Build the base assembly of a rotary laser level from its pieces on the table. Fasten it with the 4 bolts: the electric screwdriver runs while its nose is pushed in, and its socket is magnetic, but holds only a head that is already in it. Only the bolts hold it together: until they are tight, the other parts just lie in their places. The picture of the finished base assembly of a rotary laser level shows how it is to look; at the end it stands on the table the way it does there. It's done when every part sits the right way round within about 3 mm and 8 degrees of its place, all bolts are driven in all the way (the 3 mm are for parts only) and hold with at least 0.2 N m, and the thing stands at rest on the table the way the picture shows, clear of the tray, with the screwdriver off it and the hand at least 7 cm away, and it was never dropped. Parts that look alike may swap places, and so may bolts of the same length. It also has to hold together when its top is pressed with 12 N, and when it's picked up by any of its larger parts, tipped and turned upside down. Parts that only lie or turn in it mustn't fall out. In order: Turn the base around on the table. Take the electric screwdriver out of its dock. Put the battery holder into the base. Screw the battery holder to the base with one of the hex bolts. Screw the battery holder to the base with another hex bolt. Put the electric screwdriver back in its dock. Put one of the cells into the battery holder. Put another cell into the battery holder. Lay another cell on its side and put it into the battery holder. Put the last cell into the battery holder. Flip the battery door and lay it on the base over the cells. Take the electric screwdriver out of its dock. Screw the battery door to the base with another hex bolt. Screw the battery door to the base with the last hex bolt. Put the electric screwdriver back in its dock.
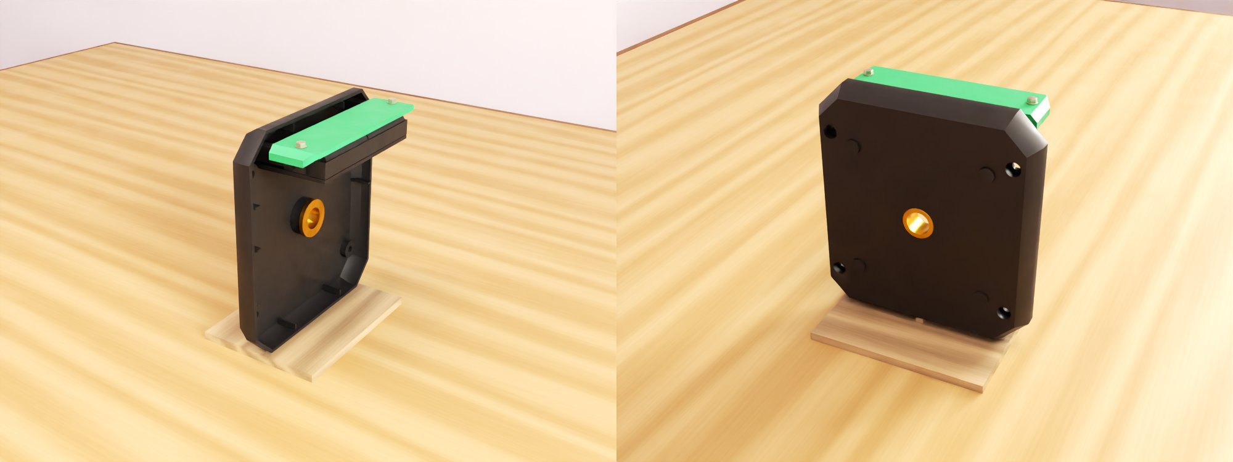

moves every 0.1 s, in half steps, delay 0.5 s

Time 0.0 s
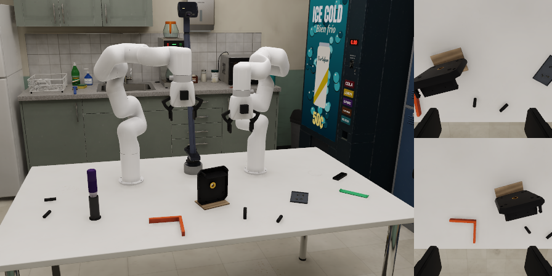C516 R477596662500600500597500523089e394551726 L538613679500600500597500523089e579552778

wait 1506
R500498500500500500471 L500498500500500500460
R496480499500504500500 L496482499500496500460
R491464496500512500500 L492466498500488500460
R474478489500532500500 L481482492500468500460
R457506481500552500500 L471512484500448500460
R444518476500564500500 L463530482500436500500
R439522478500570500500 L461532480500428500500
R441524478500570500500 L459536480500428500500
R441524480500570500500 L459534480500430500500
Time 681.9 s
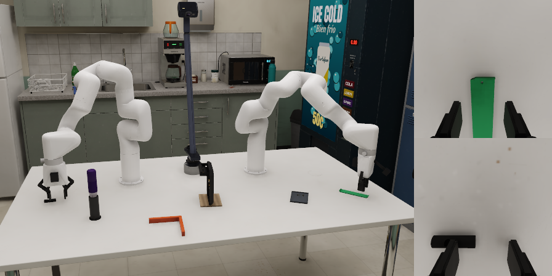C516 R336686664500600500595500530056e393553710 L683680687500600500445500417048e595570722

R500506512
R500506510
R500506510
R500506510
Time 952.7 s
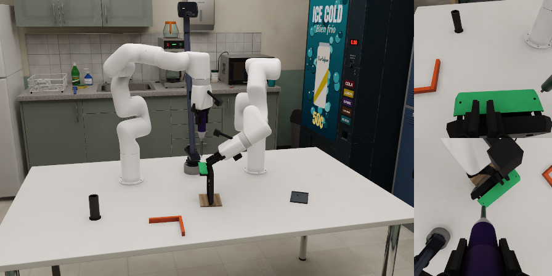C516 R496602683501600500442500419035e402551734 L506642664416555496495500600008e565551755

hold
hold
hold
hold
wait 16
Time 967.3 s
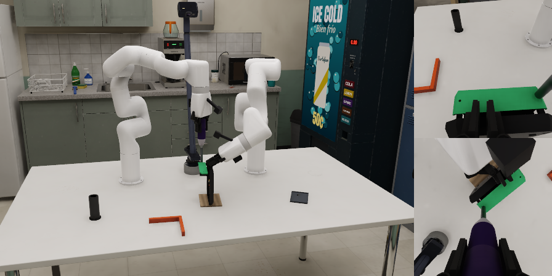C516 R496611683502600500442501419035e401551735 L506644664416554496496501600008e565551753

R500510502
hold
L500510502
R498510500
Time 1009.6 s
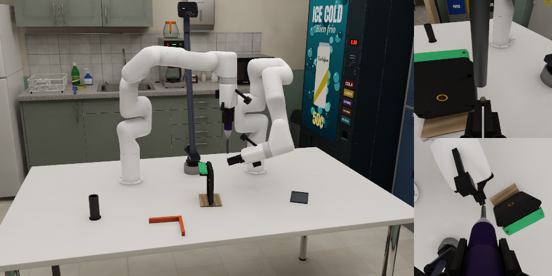C516 R525602689502600500454500411035e423552719 L529651689407535509509500600002e569551753

R500512500500486500500
R500504500500446500500
R500498500500410500500
R500500500500396500500
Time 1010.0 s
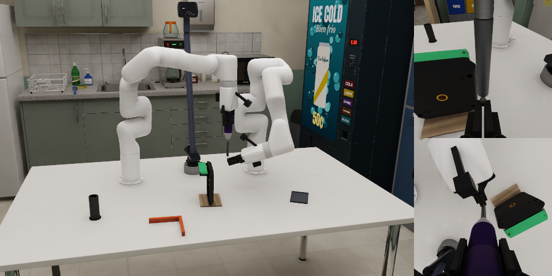C516 R526606689501600500454500411035e422552719 L529651689407535509509500600002e569551753

R500500500500422500500
R500500500500502498500
R500500500500574500500
R500500500500602500500
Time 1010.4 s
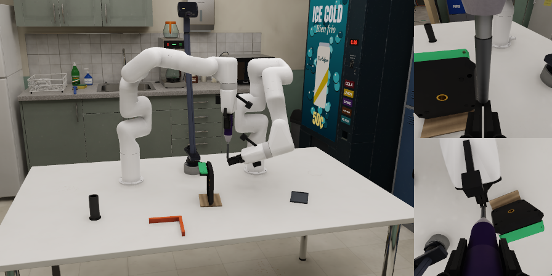C516 R526608690501600500480500402035e422552719 L529651689407535509509500600002e569551753

R500500500500604500500
R500500498500608498500
R500498500500598500500
R502500502498586500500
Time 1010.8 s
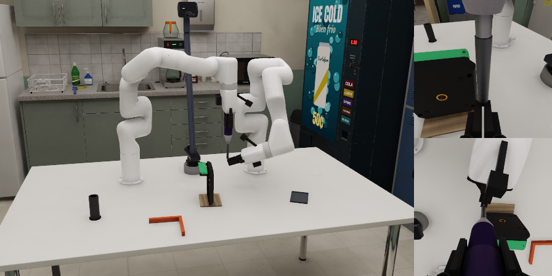C516 R526608690502600500495500400035e422552719 L529651689407535509509500600002e569551753

R500500500500550500500
R500500500500480500500
R500500498500434500500
R500500500500452500500
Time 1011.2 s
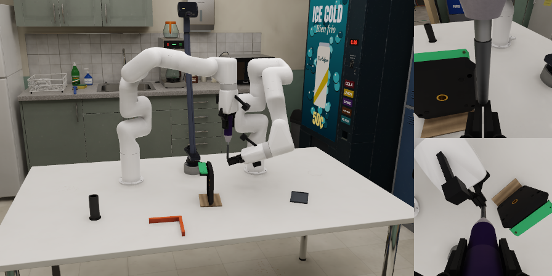C516 R526608689501600499426500433035e422552719 L529651689407535509509500600002e569551753

R500500500500484500500
hold
hold
hold
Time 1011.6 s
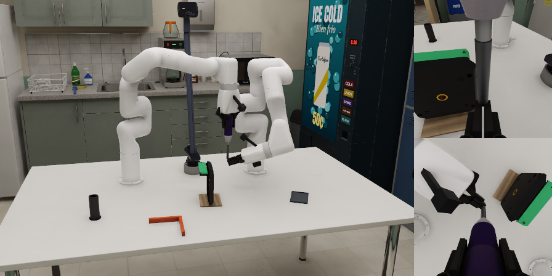C516 R526609689501600499423500436035e422552719 L529651689407535509509500600002e569551753

hold
hold
hold
hold
hold
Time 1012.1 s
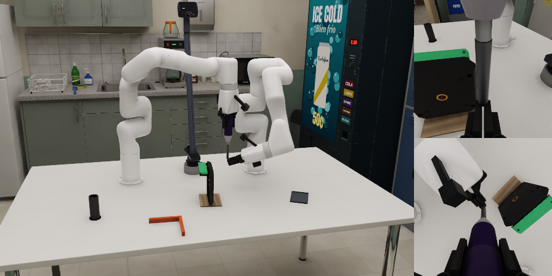C516 R526609690501600499433500426035e422552719 L529651689407535509509500600001e569551753

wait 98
L500500500500500500514
L500500500500500500508
hold
hold
R500494500 L502500500
R500492500
R500486500 L506498499
R500482500 L508496500
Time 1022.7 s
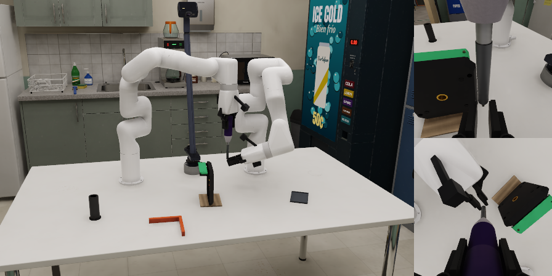C516 R526609690501600499433500426035e422552719 L529651689407535509509500600014e569551754

R502480500 L513494498
R500476500 L513494498
R492478488500502500500 L513496498
R476484467
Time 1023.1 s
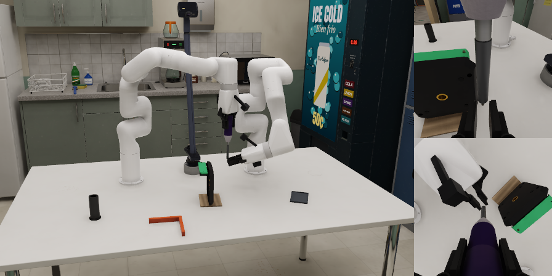C516 R526608690501600499433500426035e422552719 L529651689407535509509500600014e569551753

R458490445500504500500
R448490432500506500500
R447488428500506500500 L487492495500498498495
R444490425502506500500 L467476489500496492500
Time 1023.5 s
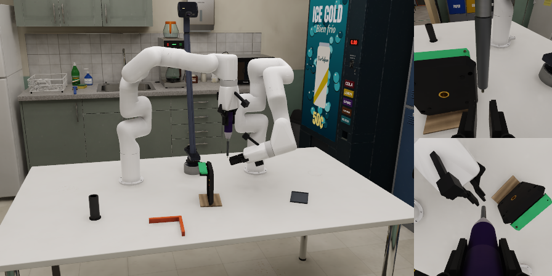C516 R526604689501600499433500426035e423552719 L532650689407535509509500600014e570551754

R445490430500506500500 L448462483499494485500
R446488434500504500500 L437456477499490484504
R453490441500504500500 L431456476500488482500
R460490445500506500500 L431462478500488482500
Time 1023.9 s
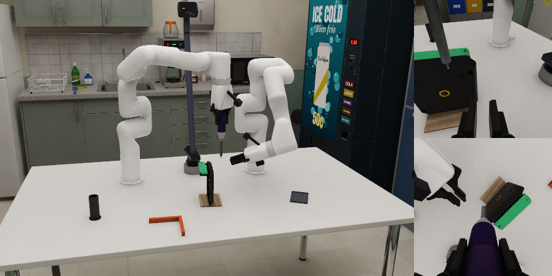C516 R516602677501600499431500428035e419551720 L532650689407535508509500600014e570551754

R475500464 L436478481499488485500
R484518478 L446498485498490489500
R492522490 L458514487498494491500
L471526492499496496500
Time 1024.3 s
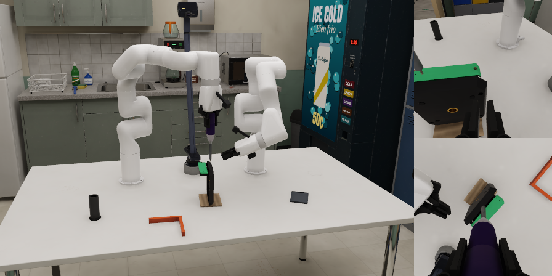C516 R505600662501600499428501431035e416551721 L520642685411545503503499600008e566550765

L482524498
R500498500 L494512501
hold
hold
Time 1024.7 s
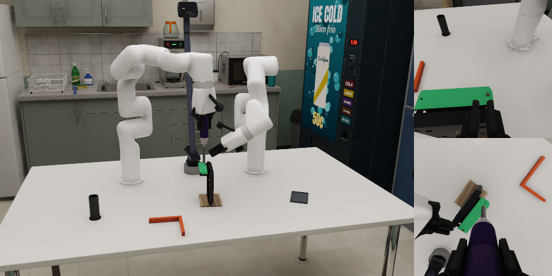C516 R499602655501600500427501432035e415551720 L507638681416554497497500600008e564551774

hold
hold
hold
hold
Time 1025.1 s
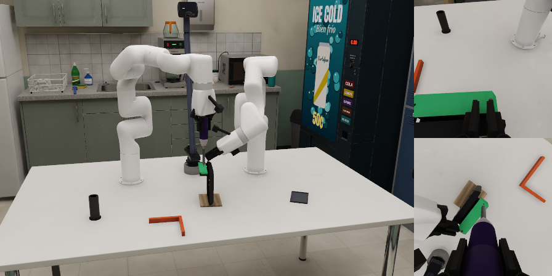C516 R499603655501600499427501432035e414551721 L504642680416555496496500600008e564550771

hold
hold
hold
hold
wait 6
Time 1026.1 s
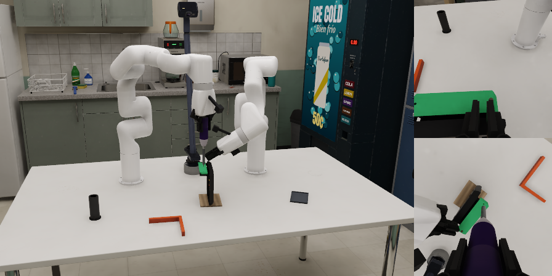C516 R499603655501600499427501432035e414551721 L504642680416555496495500600008e564550771

hold
hold
hold
hold
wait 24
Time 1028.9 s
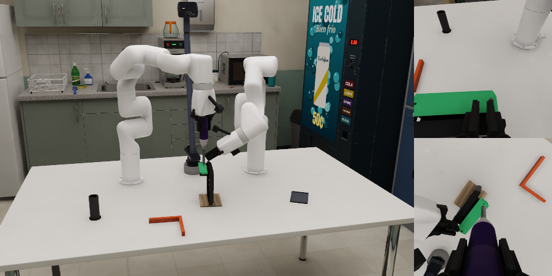C516 R499603655501600499427501432035e414551721 L504642680416555496495500600008e564550771

hold
hold
hold
hold
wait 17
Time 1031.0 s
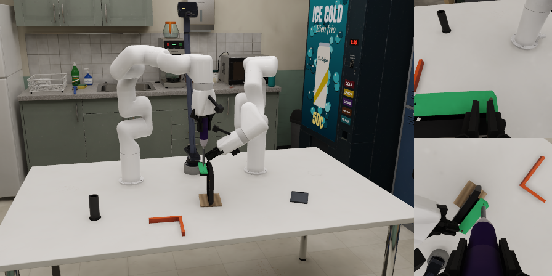C516 R499603655501600499427501432035e414551721 L504642680416555496495500600008e564550771

hold
hold
hold
hold
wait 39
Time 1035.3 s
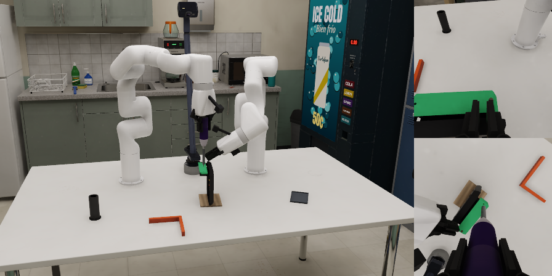C516 R499603655501600499427501432035e414551721 L504642680416555496495500600008e564550771

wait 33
R498502502
R498508502498500498500
R498510502
R498510502
R498508502
R500510500
R500508500
R500508500
R500504500
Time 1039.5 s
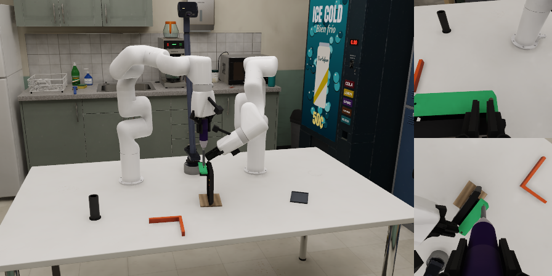C516 R499605655502600499427501432035e414551722 L504642680416555496495500600008e564550771

R500502500
R500502502
R500502502
hold
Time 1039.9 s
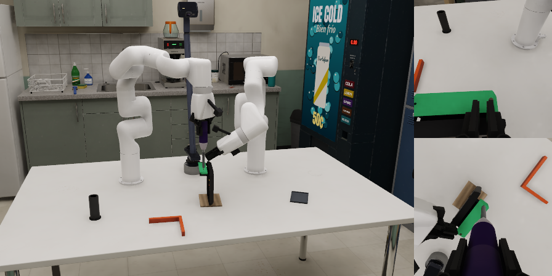C516 R498607655502600499427501432035e413551722 L504642680416555496495500600008e564550771

R500502500
R502504500
R502506500
R500504500
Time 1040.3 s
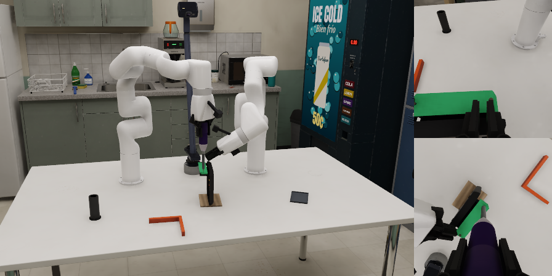C516 R498608655502600499427501432035e413550722 L504642680416555496495500600008e564550771

R500504500
R500504500
R500498500
hold
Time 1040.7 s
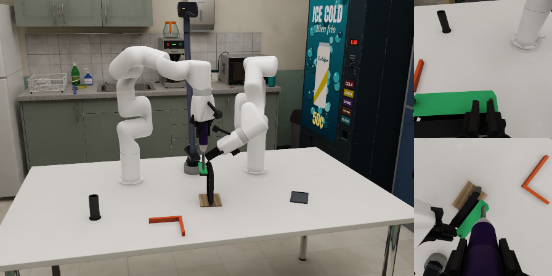C516 R498609655502600498427501432035e413550722 L504642680416555496495500600008e564550771

hold
hold
hold
hold
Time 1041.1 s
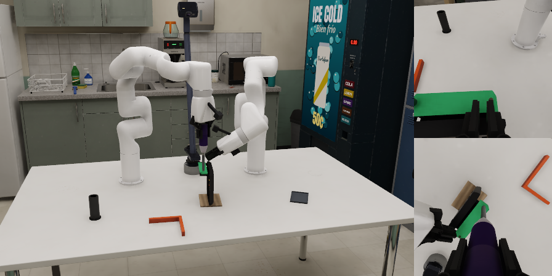C516 R499610655502600499427501432035e413550722 L504642680416555496495500600008e564550771

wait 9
R500502500 L500504500
R500506500 L500508500
R500510500 L500512500
L500510500
R500510502 L500510502
L500510500
L500514502
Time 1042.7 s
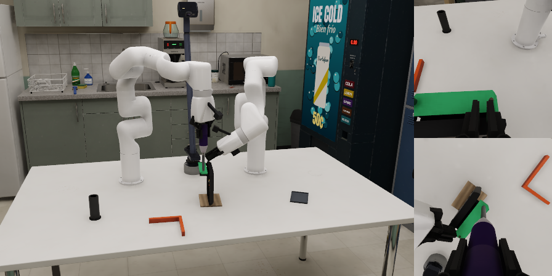C516 R499610655502600499427501432035e413550722 L504643680416555496495500600008e564550770

R500510500
L500512502
R500510500 L500510502
hold
